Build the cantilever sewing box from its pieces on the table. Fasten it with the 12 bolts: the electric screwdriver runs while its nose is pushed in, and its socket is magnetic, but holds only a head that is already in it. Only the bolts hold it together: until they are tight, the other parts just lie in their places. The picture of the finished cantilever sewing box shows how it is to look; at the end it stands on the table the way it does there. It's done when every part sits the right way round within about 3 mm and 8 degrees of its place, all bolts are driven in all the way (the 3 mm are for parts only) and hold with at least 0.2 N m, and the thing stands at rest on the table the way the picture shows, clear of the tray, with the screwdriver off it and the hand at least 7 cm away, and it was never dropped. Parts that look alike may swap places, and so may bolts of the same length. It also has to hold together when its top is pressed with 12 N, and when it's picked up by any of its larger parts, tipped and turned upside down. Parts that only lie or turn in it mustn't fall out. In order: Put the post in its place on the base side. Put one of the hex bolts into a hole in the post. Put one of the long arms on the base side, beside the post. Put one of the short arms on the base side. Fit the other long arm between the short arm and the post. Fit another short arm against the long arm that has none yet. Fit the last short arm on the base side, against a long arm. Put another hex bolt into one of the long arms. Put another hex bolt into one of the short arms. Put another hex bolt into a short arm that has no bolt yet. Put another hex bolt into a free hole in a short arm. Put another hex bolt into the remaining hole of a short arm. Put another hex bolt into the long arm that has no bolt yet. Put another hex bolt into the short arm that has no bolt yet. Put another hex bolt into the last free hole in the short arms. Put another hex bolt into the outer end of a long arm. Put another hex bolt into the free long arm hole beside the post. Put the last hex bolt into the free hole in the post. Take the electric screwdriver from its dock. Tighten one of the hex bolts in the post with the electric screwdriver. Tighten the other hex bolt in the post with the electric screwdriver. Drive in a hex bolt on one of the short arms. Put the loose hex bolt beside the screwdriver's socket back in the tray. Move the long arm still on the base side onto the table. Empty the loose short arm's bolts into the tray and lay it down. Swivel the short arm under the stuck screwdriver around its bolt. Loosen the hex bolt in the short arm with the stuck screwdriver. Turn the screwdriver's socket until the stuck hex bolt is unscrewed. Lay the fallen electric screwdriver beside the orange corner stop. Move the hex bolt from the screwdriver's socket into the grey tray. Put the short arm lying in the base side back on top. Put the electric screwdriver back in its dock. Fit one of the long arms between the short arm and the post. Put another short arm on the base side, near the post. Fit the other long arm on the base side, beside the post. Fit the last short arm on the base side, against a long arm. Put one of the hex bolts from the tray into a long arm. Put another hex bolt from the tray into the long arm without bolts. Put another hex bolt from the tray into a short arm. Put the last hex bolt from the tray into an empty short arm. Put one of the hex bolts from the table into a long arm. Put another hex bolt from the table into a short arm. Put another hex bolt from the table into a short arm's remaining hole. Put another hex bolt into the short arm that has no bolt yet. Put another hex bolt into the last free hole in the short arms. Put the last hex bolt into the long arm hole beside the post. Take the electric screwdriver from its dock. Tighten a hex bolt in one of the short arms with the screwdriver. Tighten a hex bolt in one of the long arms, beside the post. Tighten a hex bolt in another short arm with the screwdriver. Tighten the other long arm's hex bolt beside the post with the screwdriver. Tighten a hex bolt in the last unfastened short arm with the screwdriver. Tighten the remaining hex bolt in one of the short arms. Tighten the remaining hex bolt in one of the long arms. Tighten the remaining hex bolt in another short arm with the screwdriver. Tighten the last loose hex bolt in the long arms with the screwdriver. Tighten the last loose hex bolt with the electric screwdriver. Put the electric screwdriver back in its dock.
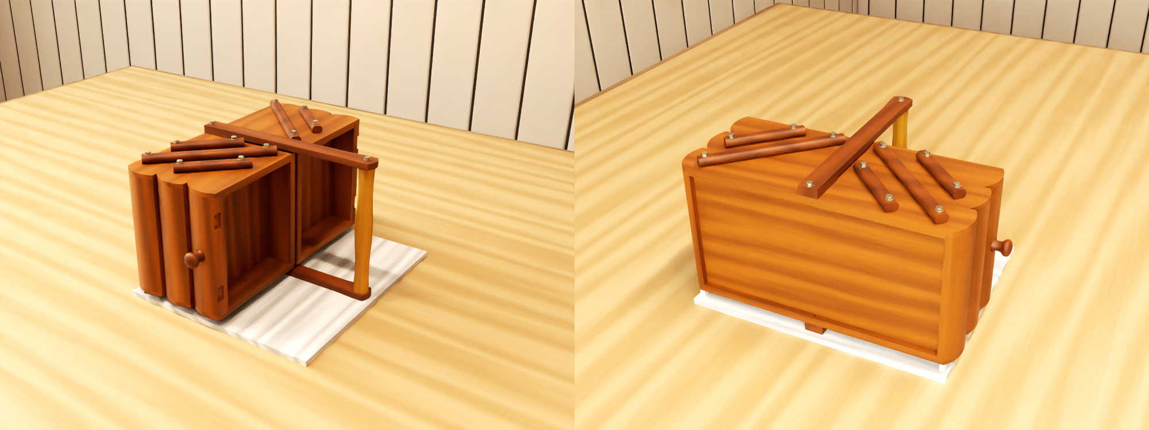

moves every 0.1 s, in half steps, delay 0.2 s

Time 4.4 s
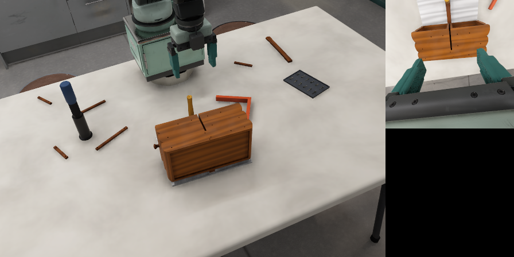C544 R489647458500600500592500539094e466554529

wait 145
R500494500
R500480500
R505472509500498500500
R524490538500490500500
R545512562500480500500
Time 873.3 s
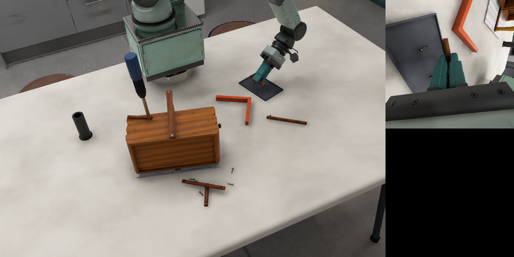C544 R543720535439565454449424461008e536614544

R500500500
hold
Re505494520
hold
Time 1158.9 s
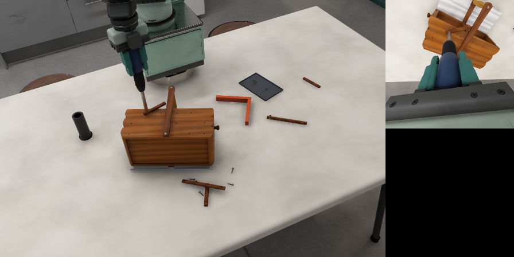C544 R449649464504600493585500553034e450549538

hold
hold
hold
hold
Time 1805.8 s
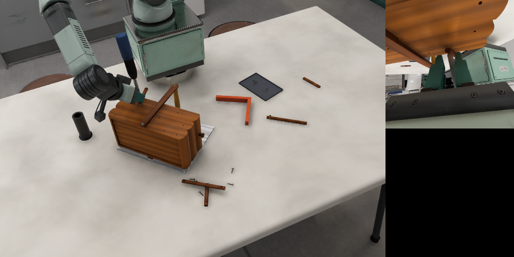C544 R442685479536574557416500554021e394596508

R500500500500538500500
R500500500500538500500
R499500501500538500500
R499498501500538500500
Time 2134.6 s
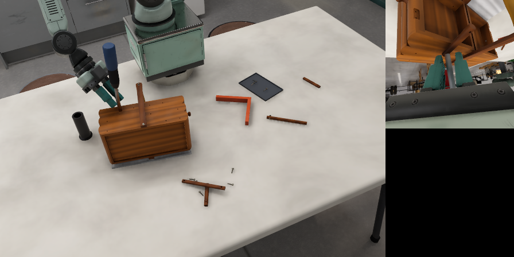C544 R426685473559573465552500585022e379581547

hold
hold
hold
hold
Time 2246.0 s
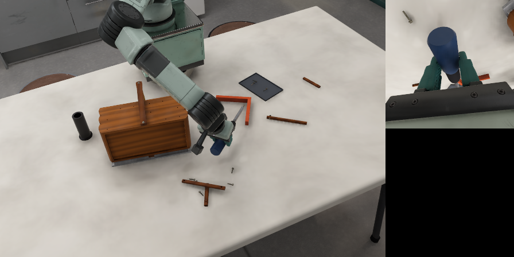C544 R507715455520590538411500546035e441622479

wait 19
R500498503500498500500
R498498516500492500500
R495498530501486499500
R492500541501480499500
R491500544500478500500
R491500544500478500500
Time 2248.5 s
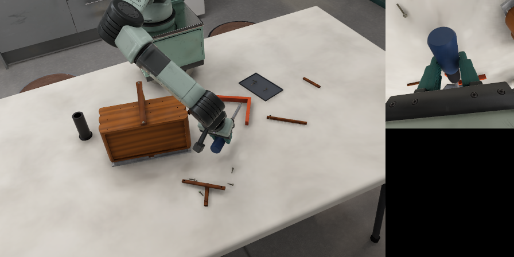C544 R506715460517590539408501539035e440620480

R490504542503478500500
R492508535503482500500
R496512525500486500500
R498516516500492500500
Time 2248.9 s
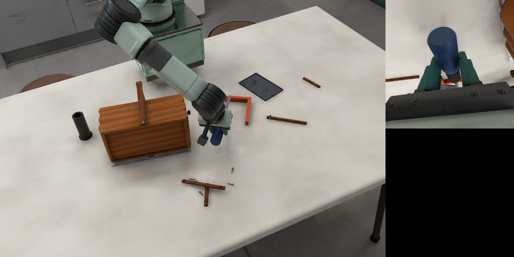C544 R505716468511590541403500524035e440618480

R500520506
R499524501
R500522500
R500520500
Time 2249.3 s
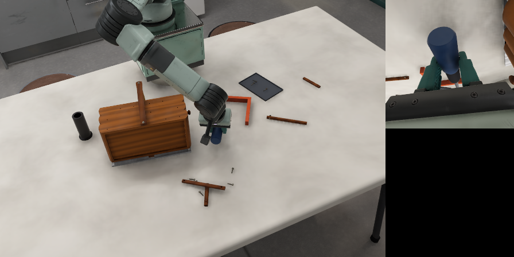C544 R504720472508590542402500518035e441621480

R500516500
R500508500
hold
hold
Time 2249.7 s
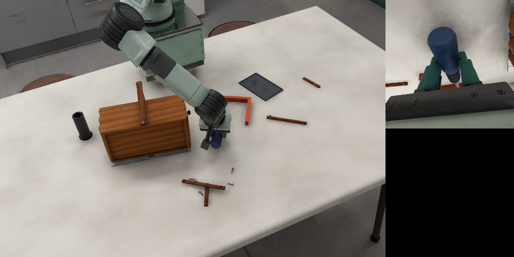C544 R504725472508590542402500518035e442623479

hold
Re524474502
R500500500
hold
R500504500
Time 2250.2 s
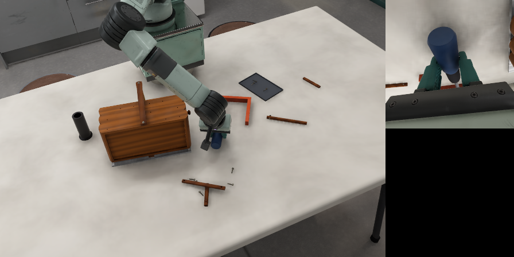C544 R504725472508591542402500518035e445620479

R500504500
R500504500
R500502500
R500504500
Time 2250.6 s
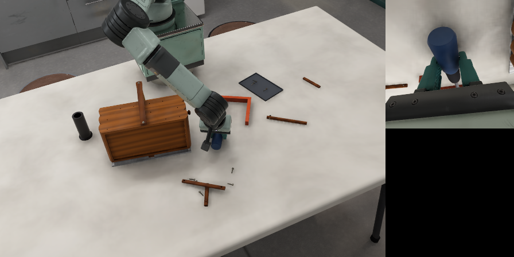C544 R504726472508590542402500518035e445621479

R500504500
R500502500
R500502500
R500504500
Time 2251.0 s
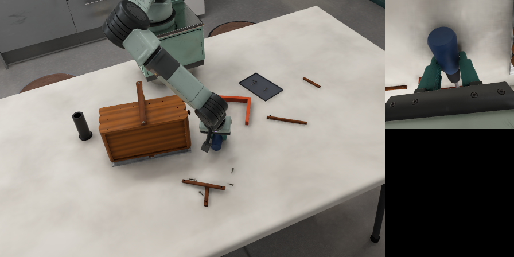C544 R504727472508590542402500518035e445622479

R500504500
R500498500
hold
hold
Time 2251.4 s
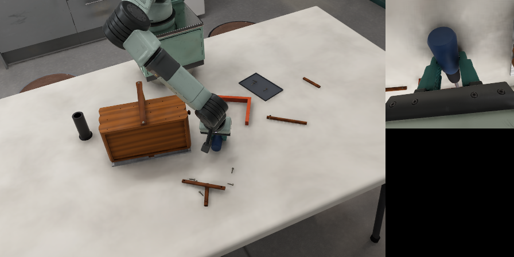C544 R504728472508590542402500518035e445622479

hold
hold
hold
R500500500500500500515
R500500500500500500506
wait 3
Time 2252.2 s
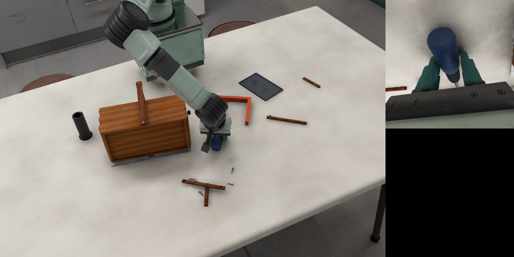C544 R504728472508591542402500518041e445622479

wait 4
R500500500500500500508
R500490497
R499478493
R497470491
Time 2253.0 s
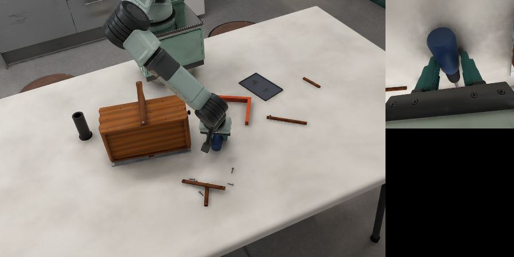C544 R504727472508590542402500518044e445622479

R497464491
R500462494
R500462497
R500462503
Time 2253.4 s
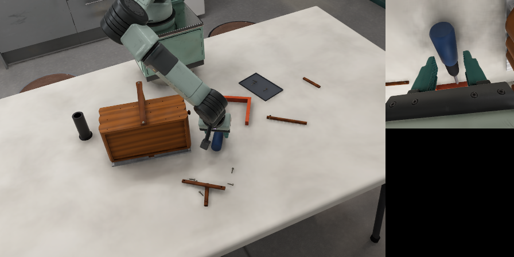C544 R504720470508591542402500518049e444617480

R500460506
R500460506
R501462507
R503468506
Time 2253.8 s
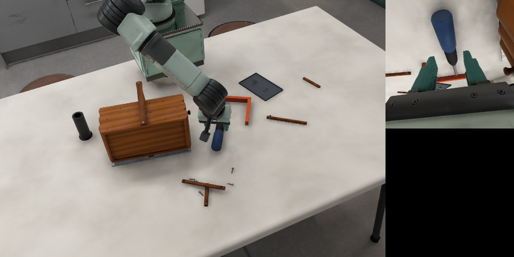C544 R504712471508591542402500518049e443610482

R501476504
R501486504
hold
R500498500
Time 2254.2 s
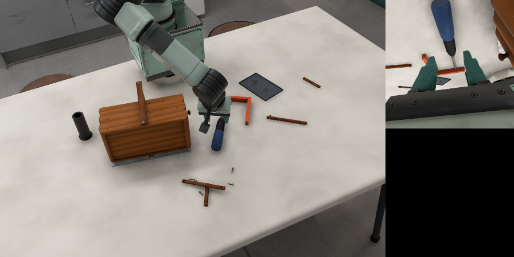C544 R504706472508591542402500518049e442606483

hold
Re517484503
hold
hold
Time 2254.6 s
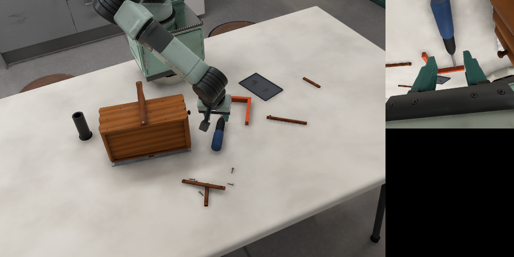C544 R504705472508590542402500518049e443605483

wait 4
R500500500500502500500
R501496504499510501500
R504492510496522501500
R508486514496540501500
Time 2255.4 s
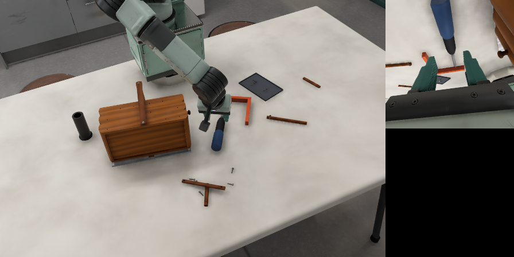C544 R504705472508590542402500519049e444603484

R509482519494552503511
R509482522493560504500
R509486522493564504500
R511490520494564505500
